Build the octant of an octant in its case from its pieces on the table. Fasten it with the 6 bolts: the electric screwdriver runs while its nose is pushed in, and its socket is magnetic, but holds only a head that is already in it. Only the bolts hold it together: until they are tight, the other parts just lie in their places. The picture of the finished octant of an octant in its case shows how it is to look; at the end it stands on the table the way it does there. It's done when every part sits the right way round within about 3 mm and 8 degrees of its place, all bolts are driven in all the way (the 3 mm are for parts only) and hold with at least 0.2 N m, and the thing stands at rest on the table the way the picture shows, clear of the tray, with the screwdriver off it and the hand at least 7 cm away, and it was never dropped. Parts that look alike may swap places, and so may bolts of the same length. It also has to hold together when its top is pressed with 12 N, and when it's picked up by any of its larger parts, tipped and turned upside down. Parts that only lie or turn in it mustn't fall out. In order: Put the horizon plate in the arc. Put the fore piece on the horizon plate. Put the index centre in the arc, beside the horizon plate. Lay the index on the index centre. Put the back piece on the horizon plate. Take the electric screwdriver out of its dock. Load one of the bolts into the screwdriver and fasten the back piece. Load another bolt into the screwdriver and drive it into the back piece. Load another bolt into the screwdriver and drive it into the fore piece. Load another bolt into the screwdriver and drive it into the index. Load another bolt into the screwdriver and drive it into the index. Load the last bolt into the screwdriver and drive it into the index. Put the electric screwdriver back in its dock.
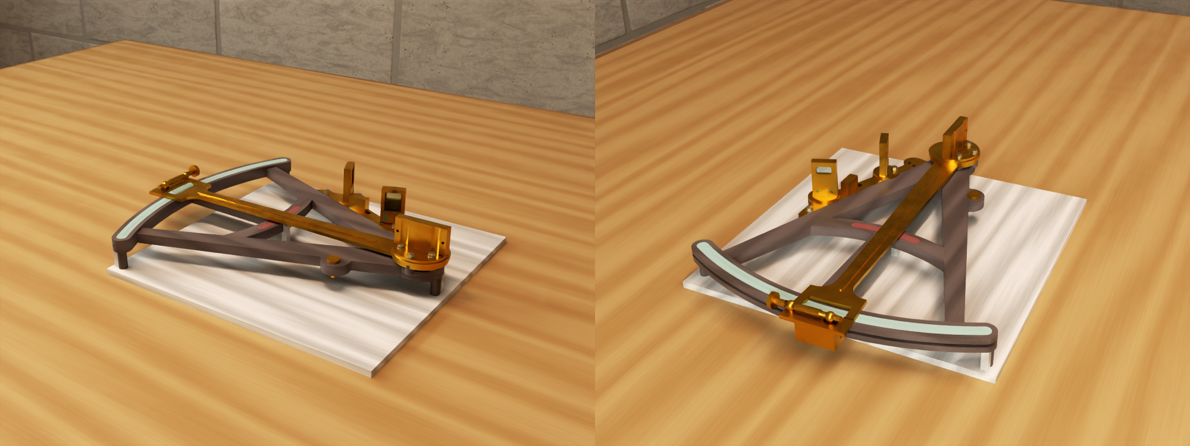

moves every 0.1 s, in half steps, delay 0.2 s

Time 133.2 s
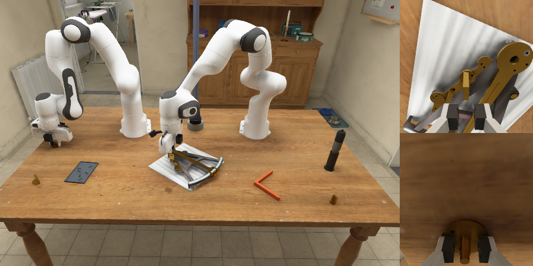C532 R303704541492600500599508492024e354559571 L467683503500600500529500596016e547558545

hold
R500500500500500500476
hold
hold
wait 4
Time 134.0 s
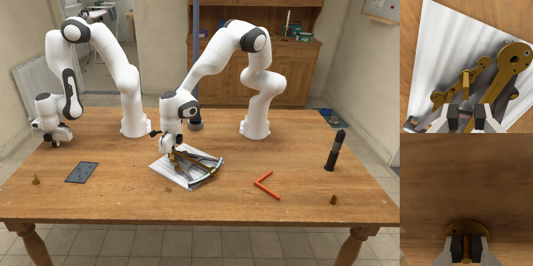C532 R303704541492600500599508492010e354558571 L467683503500600500529500596016e547558545

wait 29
R498484500
R500462500
R516442491500502494500
R545436482501504486500
R571446471501506478500
R592462466501506472500
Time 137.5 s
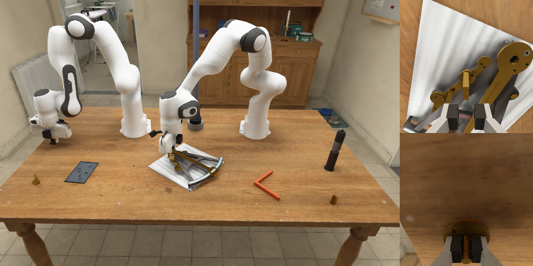C532 R304697540494600500599506491010e359554574 L467683503500600500529500596016e547558545

R602470461503506470500
R602468461503508470500
R602470461502508468500
R600474463502508468500
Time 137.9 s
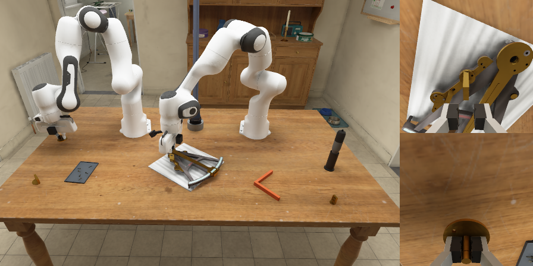C532 R321688533511599501599489487010e374546573 L467683503500600500529500596016e547558545

R600472461502506468500
R600470457502506468500
R600470457502508468500
R600472459502508468500
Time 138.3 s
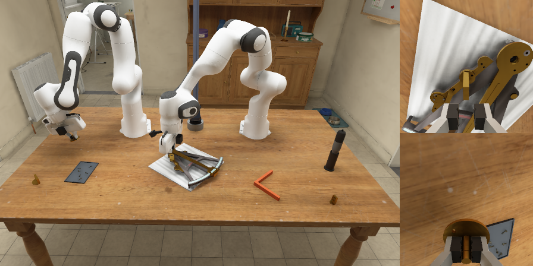C532 R343682526532595501593468481010e388543568 L467683503500600500529500596016e547558545

R600470459502508468500
R600470459502508468500e541498490 L500498500500500500506
R600470459502506468500 L500476498502498502500
R598472461502506468500 L500450494506496506500
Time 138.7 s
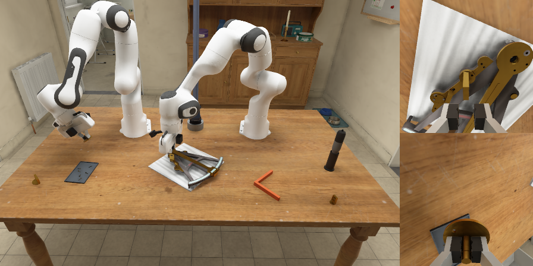C532 R364676517552585500583449475010e398542566 L467683503500600500529500596016e547558545

R598472459500508468500 L507436482515488517500
R598474459500508468500 L515442475527480527506
R600472459501508470500 L520454469532474534500
R600470459501508470500 L517464471536472536505
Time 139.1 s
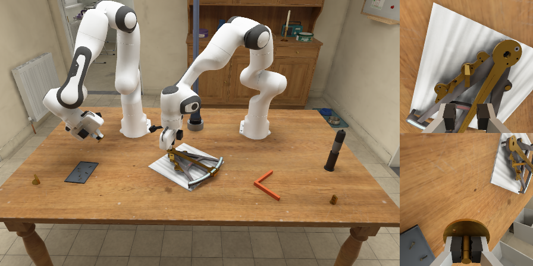C532 R384670508569572497568433471010e404542565 L467675502494600505526496597022e552555547

R600470459502508468500 L522470469536472536500
R602470461502508468500 L524470463536472536505
R600470461502508468500 L522470463536472536500
R598470461499508470500 L520470463538472536505
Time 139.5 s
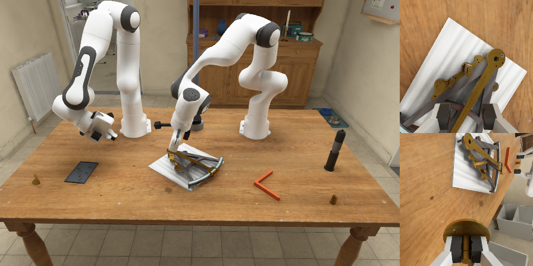C532 R405664500583556494551421467010e406542564 L472667496468591525510477597033e561552545

R596470461500510468500 L520470465536474536500e527504479
R600472463502510468500 L522468463536472538506
R600470461502508468500 L520466463536472538500
R600468459501508470500 L522468459536472536505
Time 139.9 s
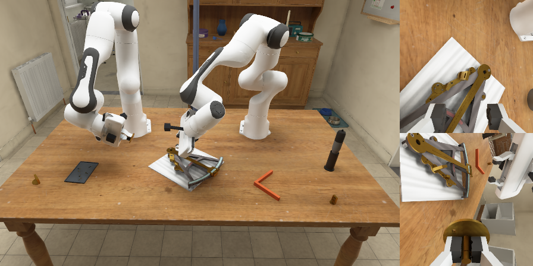C532 R426658491592537489531412464010e404542563 L476660488441571537500454589043e568552540

R598468461501508470500e451512472 L522470459536472536500
R598470463501510470500 L524472459536472538505
R590472462501510470500 L524470461536472538500
R582476468503508474500 L522470461536474538503
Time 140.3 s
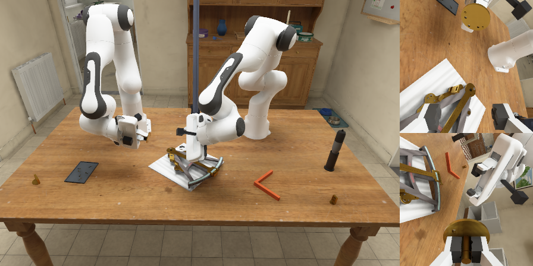C532 R447652483598516485509408461010e396544558 L480654480418543537498433574054e574554536

R559482475503506480500 L501472470530476534500
R541488484501504488500 L477480481525480525500
R518496491 L462488498515490517500
R508500498 L466498504508496508500
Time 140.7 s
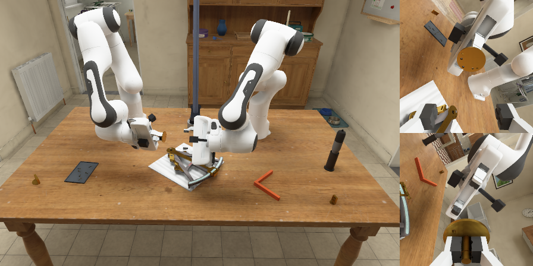C532 R464647477598498480490409460010e385549549 L484648473404513527505417556062e580557530

L480502505502498502500
R500500500
hold
hold
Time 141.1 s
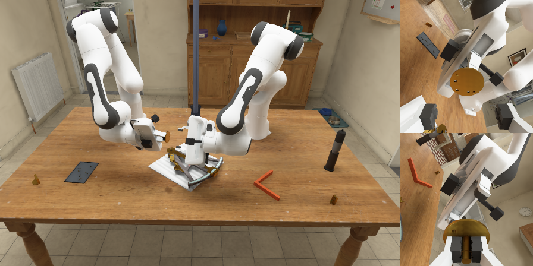C532 R466646476598496479487409461010e383551547 L477646473403504523509414550062e579560527

hold
hold
hold
hold
L498500500
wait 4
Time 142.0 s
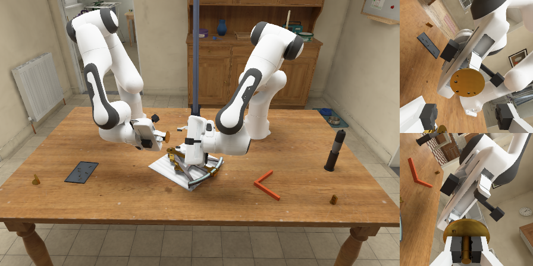C532 R466646475598496479487409461010e383551547 L477646473403504522508414550062e579560527

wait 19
L490500504
L476500509502500500500
L465498512
L465500510
L470500507
L476502505
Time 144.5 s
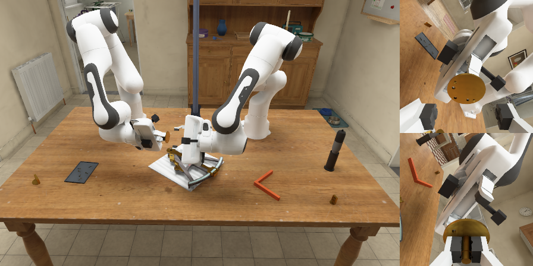C532 R466646475598496479487409461010e383551547 L473646474403503523508414550062e578560527

L480500503
L486500503
L492500502
hold
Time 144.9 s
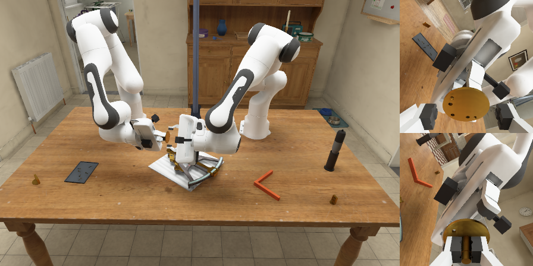C532 R466646475598496479487409461010e383551547 L467646475403503523508414550062e576561526

L498500500
hold
hold
hold
L500500500500500500483
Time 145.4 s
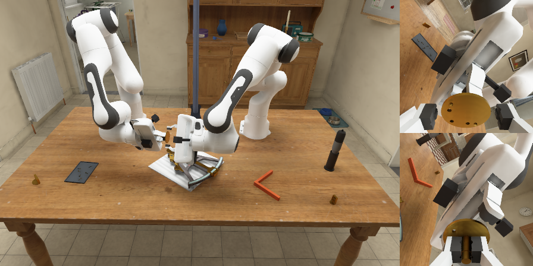C532 R466646475598496479487409461010e383551547 L466646476403503523508414550062e575561526

hold
hold
hold
hold
L500500500500500500493
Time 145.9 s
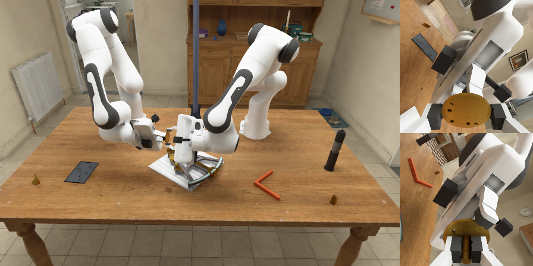C532 R466646475598496479487409461010e383551547 L466646475403503522508414550049e575562526

L500500500500500500504
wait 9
R500500500500500500515
R500500500500500500512
hold
hold
hold
hold
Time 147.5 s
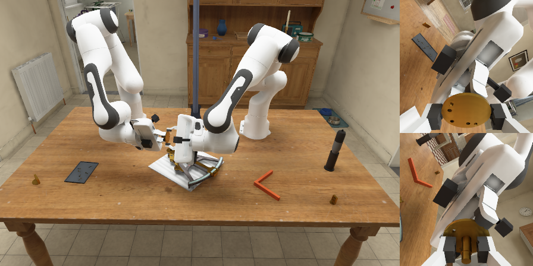C532 R466646475598496479487409461022e383551547 L466646475403504522508414550049e575562526

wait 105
R490500502
R470502505
R444506507504502502504 L510500500500500498500
R420512508512508505500 L530504501502496492500
R402516503520516509503 L536514508505490480500
R394524497529524513500 L517526527510482466500
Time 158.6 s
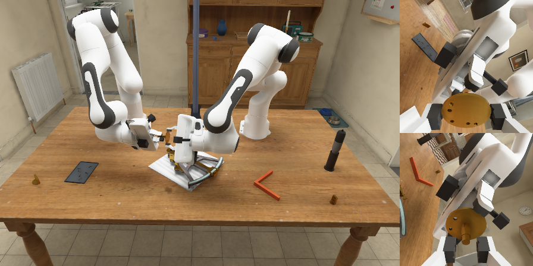C532 R460647476598497478488409460022e384549549 L466646476403504523508413550049e575561526

R394526493533528518500 L494534548512478455500
R394526491535530518500 L485536555513476449500
R394526491535528520500 L487538555513474447500
R394528491535528520505 L489540556513474447500
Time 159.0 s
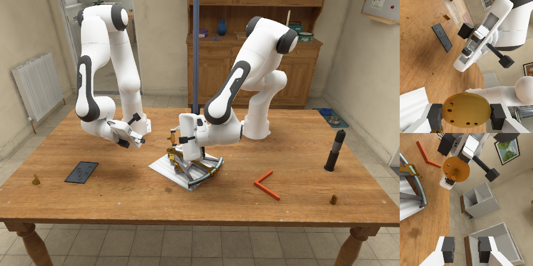C532 R438651476593511464488418445025e394544558 L470651481404524512484411543049e573554536

R394528491535530520504 L489540558513474447500
R392528493535530520500e522498507 L489542558513476447500
R402526495531526518500 L489536554510478452500
R424520496523522515500 L492528540508482462500
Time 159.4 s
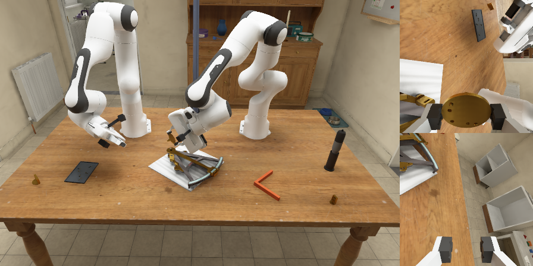C532 R416657475581534451484433428030e403542563 L469660492418558500444421527049e566550546

R442516495519518513500 L492520532505484470500
R448514495517516511500 L495518528505486472500
R448514497518516509505 L495516530505488474500e468496536
R448514497518514509500 L495514528503488476500
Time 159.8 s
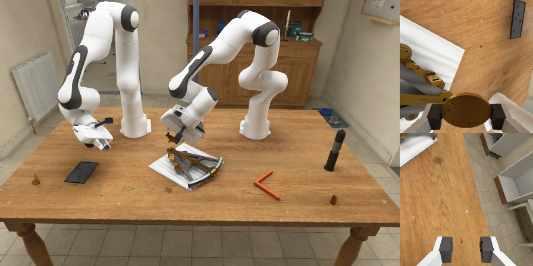C532 R399662474568551447479445419029e404542563 L467666501439579495421440512049e560551548

R448514497517514511500 L493512528503488476500
R448514497517514511500 L493514530505488476500e474498543
R444514499517516511500 L492516532505488474500
R432516499521518513500 L494520538508484468500e470502545
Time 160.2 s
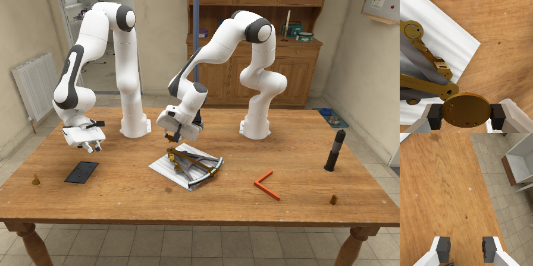C532 R388665474559562448473455415034e400542563 L466670507456589494410456502049e554550556

R424518496525520513500 L496524542508482464500
R414522496529524515500 L494530546508482462500
R402526495531528518505 L498540544510482460500
R394528495533530520500 L498548534507486470500
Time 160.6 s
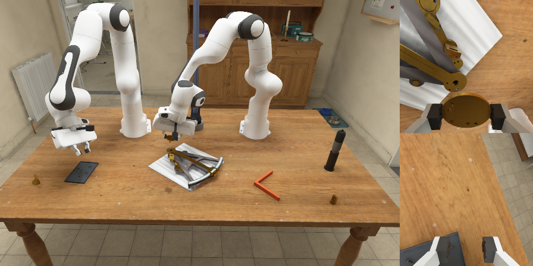C532 R374668473547574452465466413034e393543562 L465674514477597495403477489049e548550564

R392528495535530520503 L497552518505492484500
R392526493535528522500 L500550506502496494500e462526500
R392528493533528522500 L500538500
R394526493533528520500 L498520500
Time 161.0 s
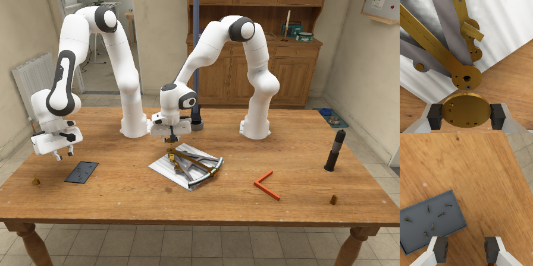C532 R352674473528589465450483415039e380547559 L464684521499600499402499478049e539555566

R394526495535530520500 L500508500
R400532497533528520500
R410546500529524517500e462542452
R438554499519516513505
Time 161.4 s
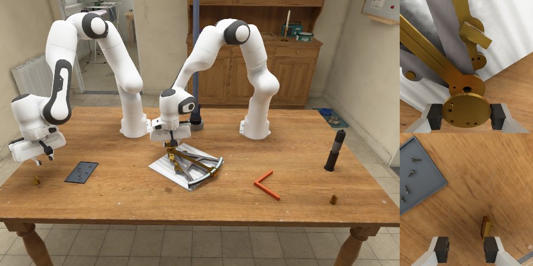C532 R330679471510598486435496425037e372553552 L464689521500600500403499477049e535558566

R470554499510508508500
R492536498
R500516500500500502497
hold
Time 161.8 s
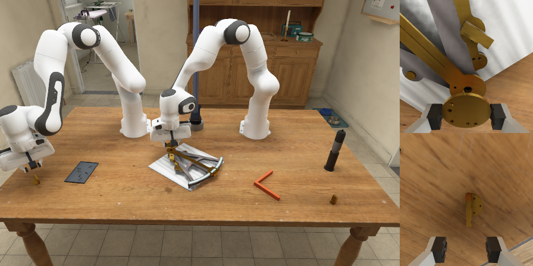C532 R316689471501600500425501433042e365561543 L464689521500600500403499477049e535558566

R502500500
hold
hold
hold
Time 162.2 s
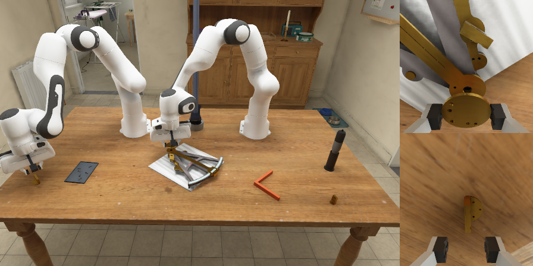C532 R316691471500600500425500433039e364562542 L464689521500600500403500477049e535558566

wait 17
L498502498502500498500
L496504496
hold
hold
hold
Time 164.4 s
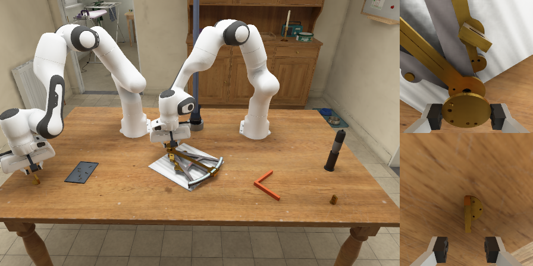C532 R316691471500600500425500433039e364562542 L464690521501600501403501477049e535559565

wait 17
L500502500
L498506500
L498510498
L500512498
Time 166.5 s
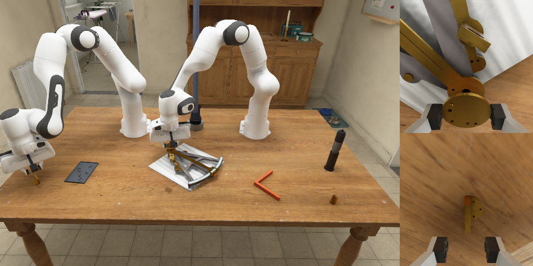C532 R316691471500600500425500433039e364562542 L464690521500600500403501477049e534559565

L500512500
L500512502
L500510500
L500514500
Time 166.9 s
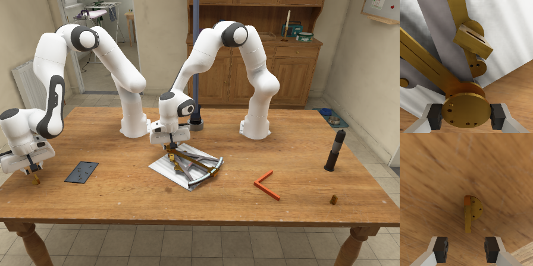C532 R316691471500600500425500433039e364562542 L464692521501600501403501477049e533560565

L500518500
L500498500
hold
hold
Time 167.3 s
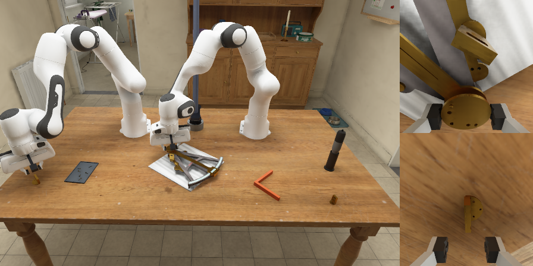C532 R316691471500600500425500433039e364562542 L464694521501600500403501478049e532561564

hold
hold
hold
hold
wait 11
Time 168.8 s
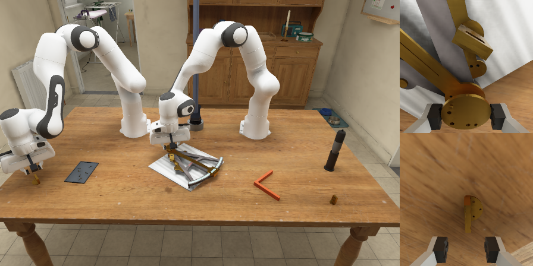C532 R316691471500600500425500433039e364562542 L464692521500600500403501477049e533560565

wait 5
L500498500
L500496500
L498496500498500506500
L500500502495502512500
L500504500496502510500
L500508500
L500510500
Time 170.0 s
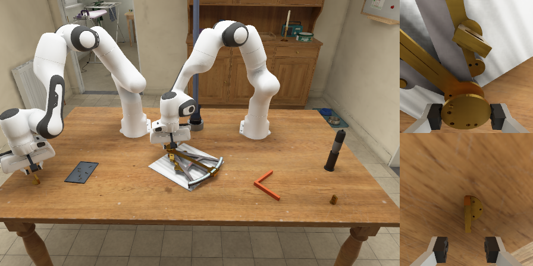C532 R316691471500600500425500433039e364562542 L464692521496600499403496478049e534560565

L500510500
L500514500
L500500500
hold
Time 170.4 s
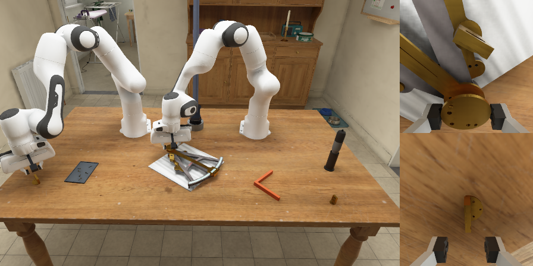C532 R316691471500600500425500433039e364562542 L464693521495600498403494478049e533560564

hold
hold
hold
hold
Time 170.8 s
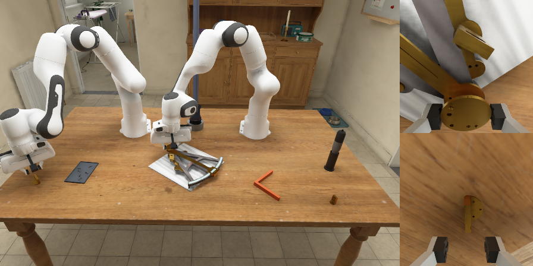C532 R316691471500600500425500433039e364562542 L464693521495600498403495478049e533560564

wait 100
L500498500
L500496500500500502500
hold
L502500500500502504500
hold
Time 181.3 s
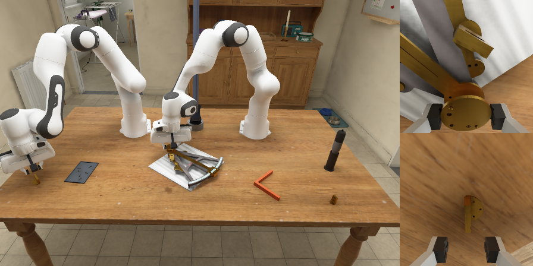C532 R316691471500600500425500433039e364562542 L464692521494600498403494478049e534560564

hold
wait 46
L500502500
hold
L500504500
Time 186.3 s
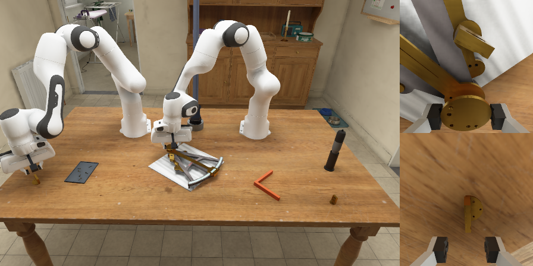C532 R316691471500600500425500433039e364562542 L464693521492600498402492479049e534559564

hold
L500502500
L500502500
hold
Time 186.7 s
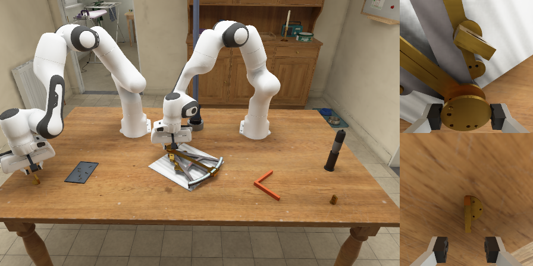C532 R316691471500600500425500433039e364562542 L464693521493600498402492479049e534560564

hold
hold
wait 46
L500504500
L500506500
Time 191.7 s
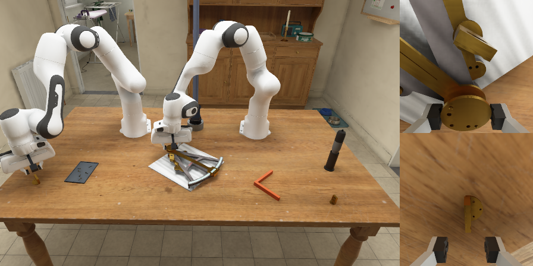C532 R316691471500600500425500433039e364562542 L464694521492600498402492479049e534560564

L500508500
L500506500
L500506500
L500504500
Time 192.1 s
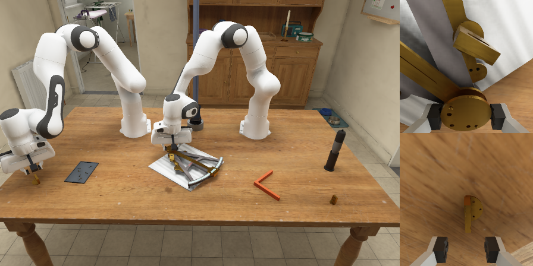C532 R316691471500600500425500433039e364562542 L464695521493600498402492479049e533560563

L500506500
hold
L500500500
hold
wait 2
